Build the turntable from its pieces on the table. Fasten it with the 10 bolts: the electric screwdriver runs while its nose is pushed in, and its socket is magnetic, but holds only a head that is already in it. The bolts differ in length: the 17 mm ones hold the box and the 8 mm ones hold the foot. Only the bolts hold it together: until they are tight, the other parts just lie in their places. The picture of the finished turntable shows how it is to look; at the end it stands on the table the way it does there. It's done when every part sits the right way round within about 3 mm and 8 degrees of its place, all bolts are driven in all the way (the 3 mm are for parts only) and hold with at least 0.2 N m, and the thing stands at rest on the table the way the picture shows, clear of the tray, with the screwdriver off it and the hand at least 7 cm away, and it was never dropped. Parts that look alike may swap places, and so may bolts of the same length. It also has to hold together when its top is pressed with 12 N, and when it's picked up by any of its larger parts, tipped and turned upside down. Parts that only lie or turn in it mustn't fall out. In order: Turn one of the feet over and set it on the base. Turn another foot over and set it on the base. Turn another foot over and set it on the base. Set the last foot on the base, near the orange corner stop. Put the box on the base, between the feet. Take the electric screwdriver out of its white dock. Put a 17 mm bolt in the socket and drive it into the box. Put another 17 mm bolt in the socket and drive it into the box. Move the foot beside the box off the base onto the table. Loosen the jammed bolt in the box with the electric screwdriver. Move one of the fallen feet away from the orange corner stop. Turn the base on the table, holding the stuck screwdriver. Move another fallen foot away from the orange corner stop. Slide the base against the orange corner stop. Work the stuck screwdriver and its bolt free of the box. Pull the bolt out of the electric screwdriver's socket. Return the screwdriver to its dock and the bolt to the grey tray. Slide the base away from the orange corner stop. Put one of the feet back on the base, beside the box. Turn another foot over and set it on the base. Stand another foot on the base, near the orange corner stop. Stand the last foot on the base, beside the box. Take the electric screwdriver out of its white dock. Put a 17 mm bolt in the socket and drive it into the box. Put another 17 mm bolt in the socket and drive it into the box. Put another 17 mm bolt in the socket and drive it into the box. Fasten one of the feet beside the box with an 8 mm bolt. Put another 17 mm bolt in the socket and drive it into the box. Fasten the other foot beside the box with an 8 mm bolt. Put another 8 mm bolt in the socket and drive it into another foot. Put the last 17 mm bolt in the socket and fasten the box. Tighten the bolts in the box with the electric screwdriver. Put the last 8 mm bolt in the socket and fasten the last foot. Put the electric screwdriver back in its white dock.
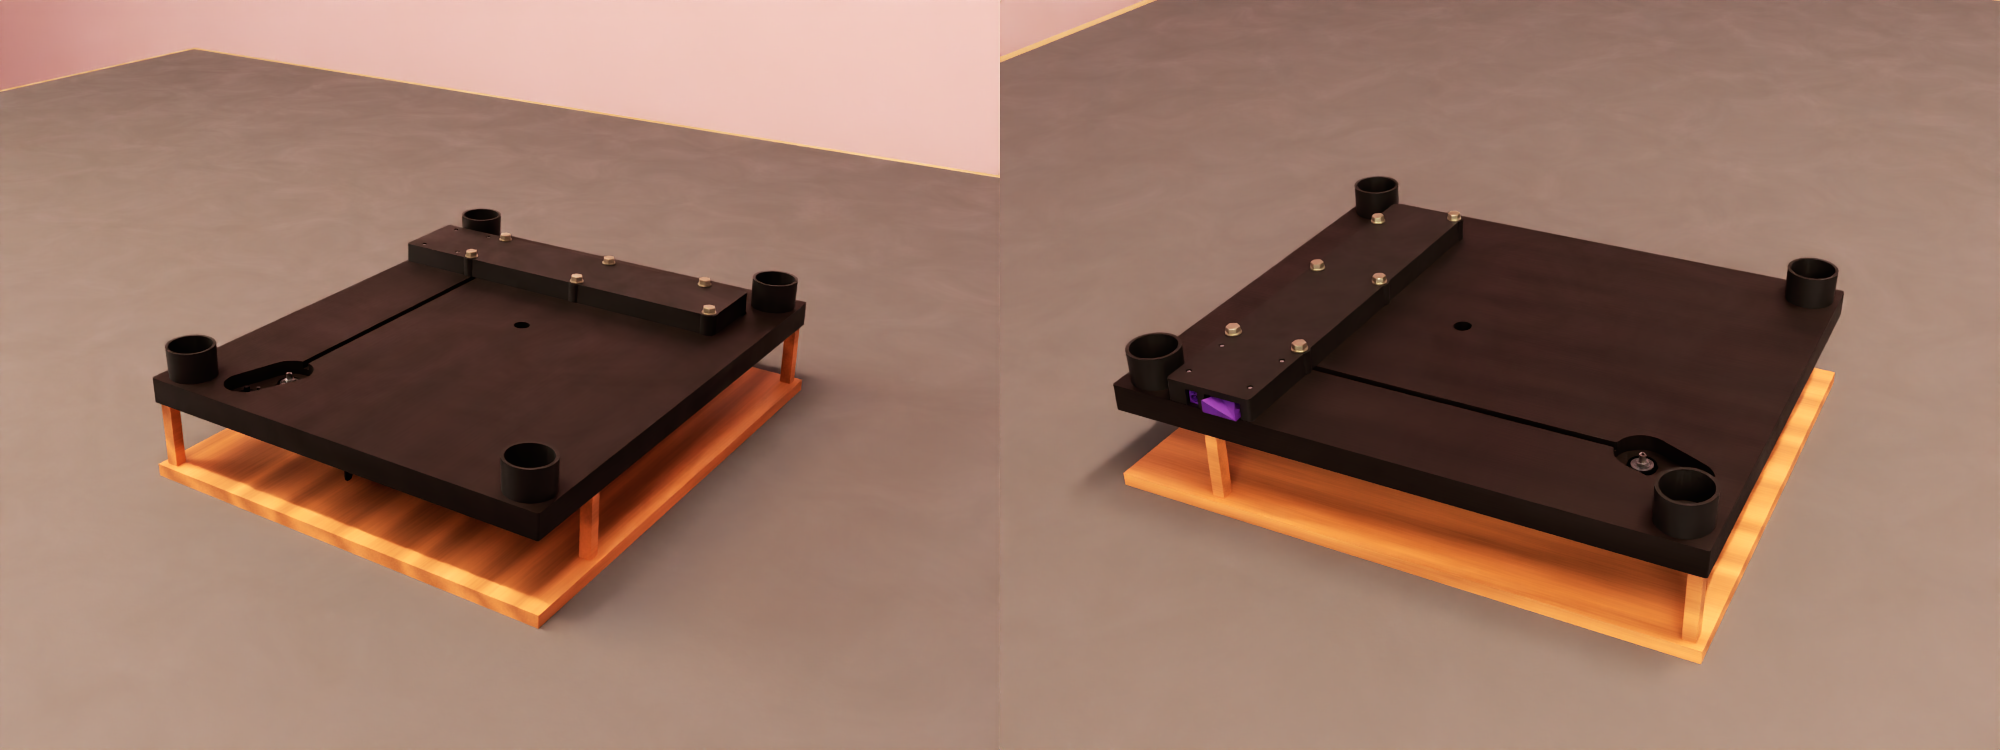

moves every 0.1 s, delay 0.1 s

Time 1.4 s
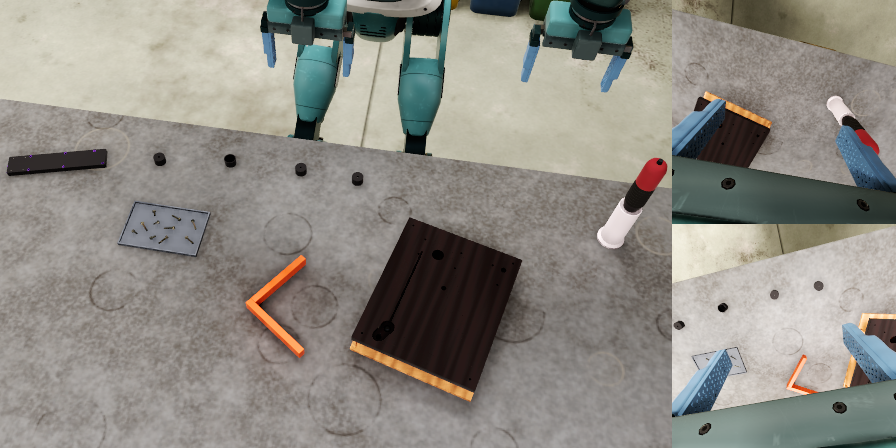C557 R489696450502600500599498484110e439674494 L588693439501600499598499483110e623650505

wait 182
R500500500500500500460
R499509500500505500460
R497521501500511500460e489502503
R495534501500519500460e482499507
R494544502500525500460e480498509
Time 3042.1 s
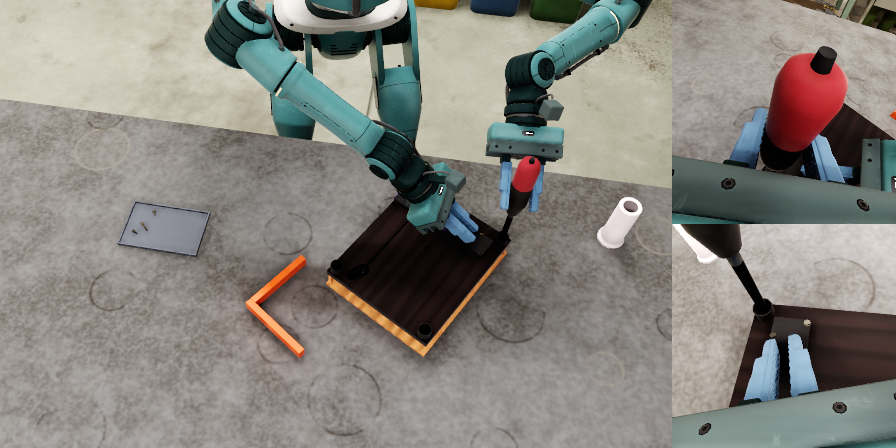C557 R560750406568568473465497406011e464683453 L574722397489550414401500513034e631702499

hold
L501507499
hold
hold
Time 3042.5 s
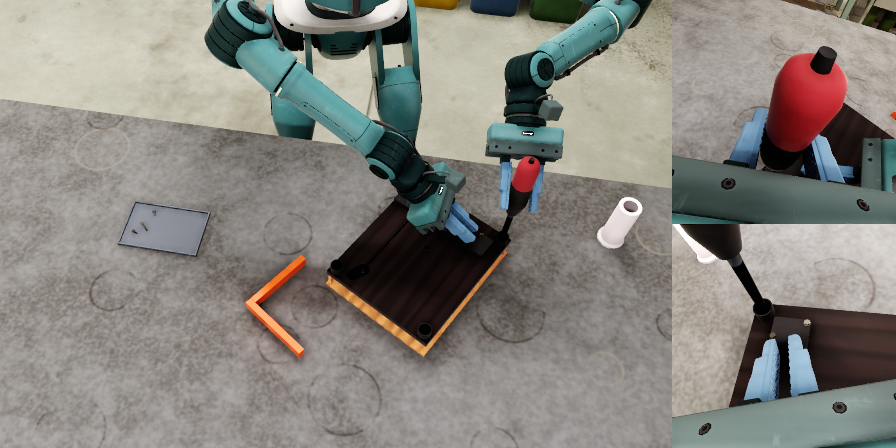C557 R560750407568568473465497406011e464683453 L574722397489550414401500513034e631703499

hold
L500507499
hold
hold
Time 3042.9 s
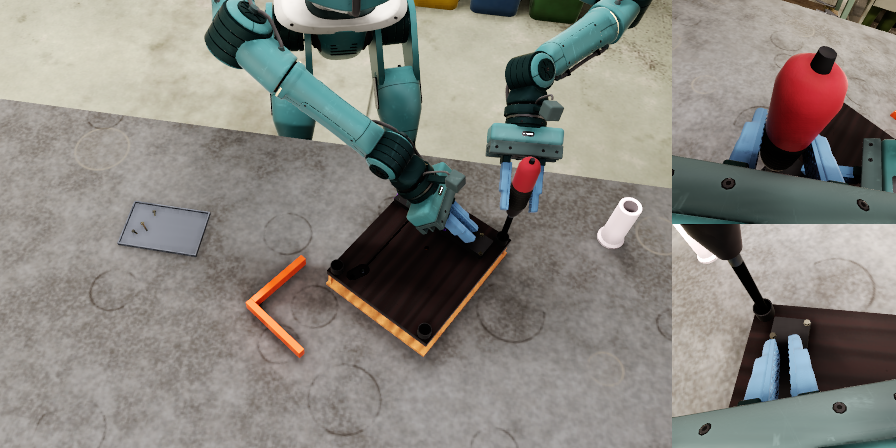C557 R560750407568568473465497406011e464683453 L574722397489550414401500513034e631703499

hold
hold
hold
hold
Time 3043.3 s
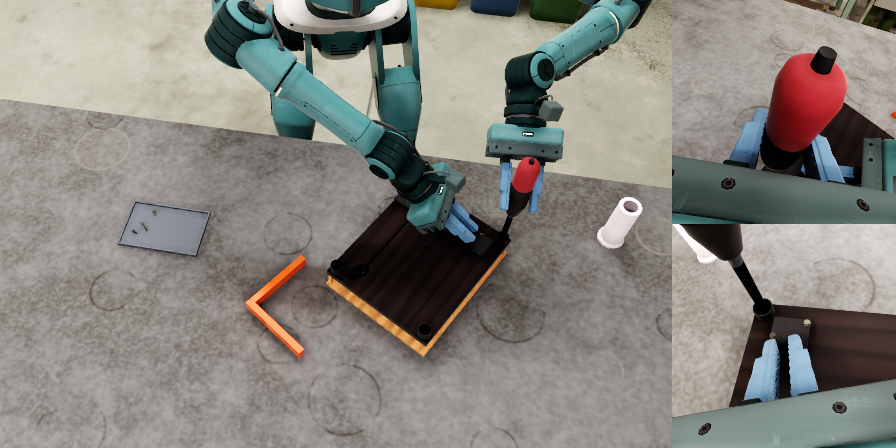C557 R560750407568568473465497406011e464683453 L574722397489550414401500513034e631703499

L500507499
hold
L501507499
hold
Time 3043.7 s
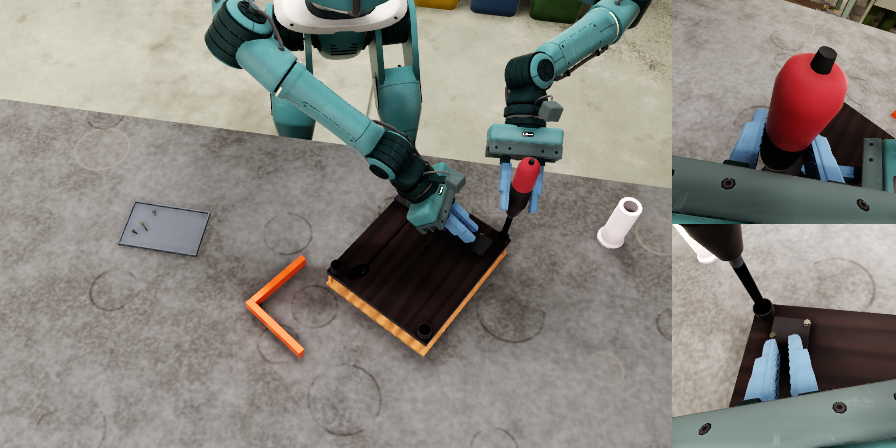C557 R560750407568568473465497406011e464683453 L574722397489550414401500513034e631703499

hold
hold
hold
L500507499
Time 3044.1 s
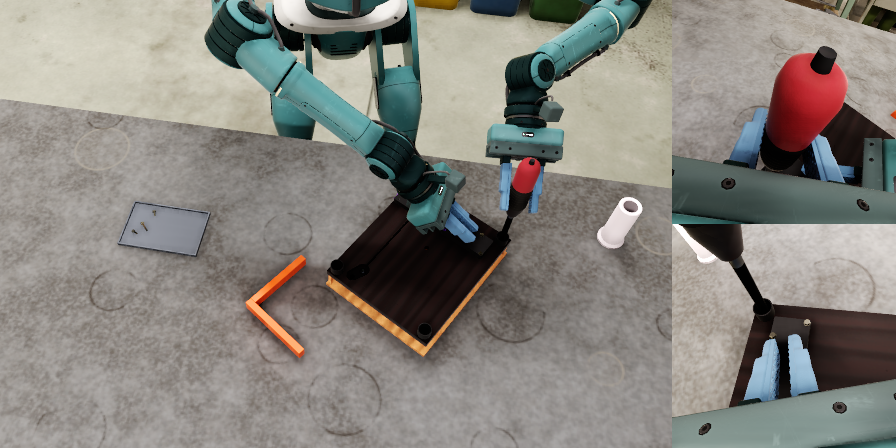C557 R560750407568568473465497406011e464683453 L574722397489550414401500513034e631703499

hold
hold
hold
hold
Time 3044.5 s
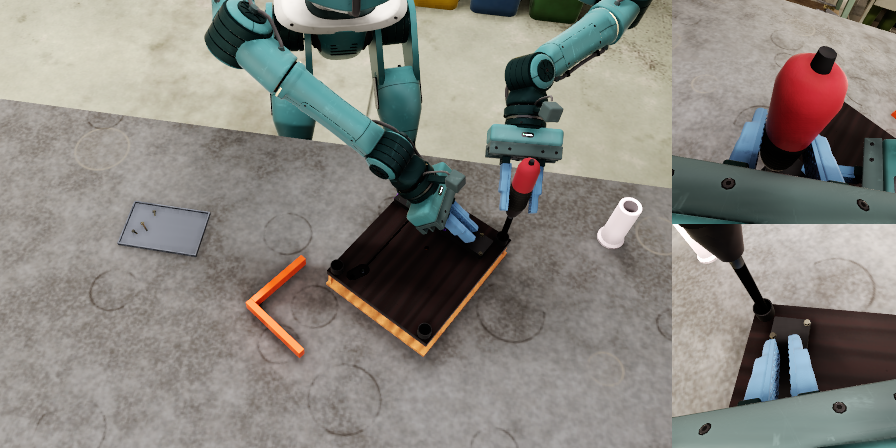C557 R560750407568568473465497406011e464683453 L574722397489550414401500513034e631703499

L501507500
hold
hold
L500507499
